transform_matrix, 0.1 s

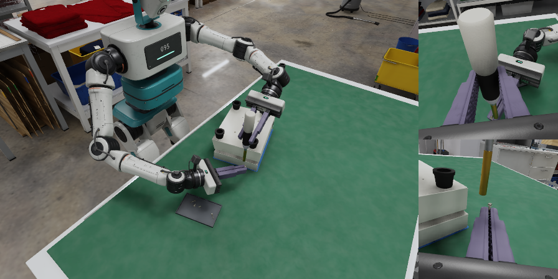R 632 -123 99, 50 85 -17, 86 -51 -1, 2. L 626 -114 252, 7 -89 -46, -100 -8 0, 29. Base. Camera 916 -694 840, -45 58 -68, 79 61 0
right matrix: 0.092 0.859 0.503 0.632 0.144 -0.511 0.847 -0.123 0.985 -0.006 -0.170 0.099; gripper: 0.002
left matrix: 0.035 -0.997 0.068 0.626 -0.457 -0.076 -0.886 -0.114 0.889 0.000 -0.459 0.252; gripper: 0.029
base: 0.000 0.000 0.000

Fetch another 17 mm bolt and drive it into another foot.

right matrix: 0.092 0.859 0.503 0.630 0.144 -0.511 0.847 -0.122 0.985 -0.005 -0.171 0.099; gripper: 0.005
left matrix: 0.034 -0.997 0.068 0.626 -0.456 -0.076 -0.887 -0.114 0.889 -0.001 -0.457 0.253; gripper: 0.000
